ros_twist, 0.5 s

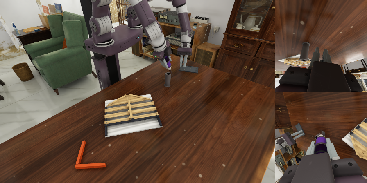R 479 -146 1027, 15 47 -87, -5 -88 -48, 34. L 499 126 881, 15 -46 -88, 99 9 12, 14. Base. Camera 753 -846 1423, -44 64 -63, 84 53 -5

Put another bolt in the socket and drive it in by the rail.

right_twist: {linear: {x: 0.048, y: -0.216, z: -0.056}, angular: {x: -0.61, y: 0.19, z: -0.27}}
right_gripper: {position: 0.000}
left_twist: {linear: {x: 0.081, y: 0.219, z: -0.058}, angular: {x: 0.69, y: 0.14, z: 0.21}}
left_gripper: {position: 0.014}
cmd_vel: {linear: {x: 0.000, y: 0.000}, angular: {z: 0.000}}
